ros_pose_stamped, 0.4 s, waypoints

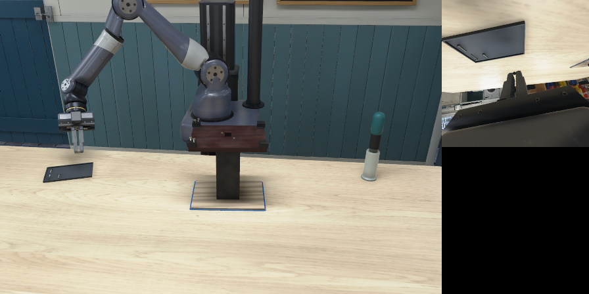R 384 -387 83, 69 26 -68, -42 90 -8, 6. Base. Camera 1507 201 649, -90 -10 -43, -11 99 -1
pose: {position: {x: 0.3842, y: -0.3872, z: 0.0834}, orientation: {x: -0.214, y: 0.890, z: 0.051, w: 0.398}}
gripper: {position: 0.0061}
base: {forward: 0.0000, left: 0.0000, turn_left: 0.000}

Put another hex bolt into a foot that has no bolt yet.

pose: {position: {x: 0.3880, y: -0.2556, z: 0.1464}, orientation: {x: -0.322, y: 0.905, z: 0.007, w: 0.278}}
gripper: {position: 0.0000}
base: {forward: 0.0000, left: 0.0001, turn_left: 0.000}
